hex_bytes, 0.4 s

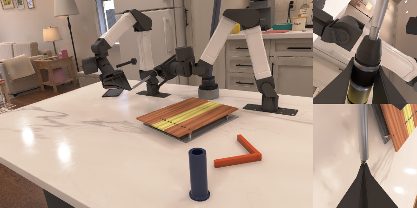R -151 306 1150, 46 66 -59, 24 -74 -63, 2. L -22 256 1218, -48 4 88, -33 -93 -14, 31. Camera 411, -3 32 95, 100 10 0

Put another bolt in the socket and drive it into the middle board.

8238008027FE7E97EEFFF7FC800803800800800A5A
